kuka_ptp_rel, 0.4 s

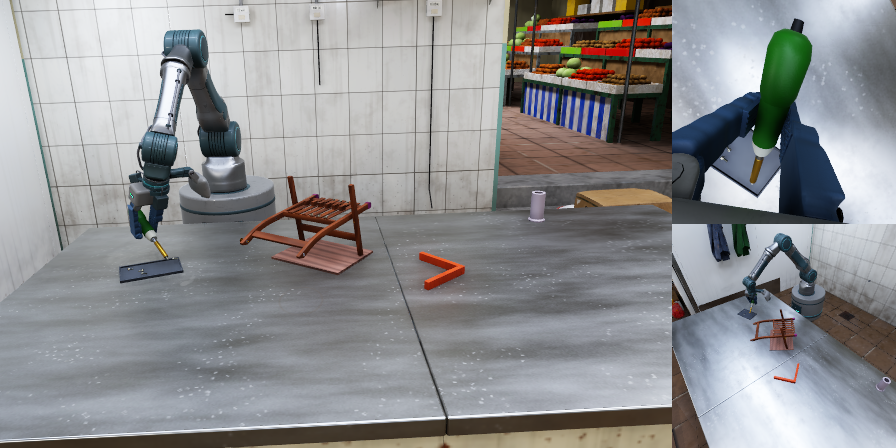R joints 5 36 96 -21 62 -33, 548 -123 69, -24 -29 -93, -66 75 -7, 25. Torso joints 55. Base. Camera 1924 324 534, -95 3 -32, 5 100 -3

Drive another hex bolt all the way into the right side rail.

PTP_REL {A1 -4.34, A2 -1.48, A3 -0.27, A4 -1.08, A5 2.59, A6 1.22}
GRIP(0.0)
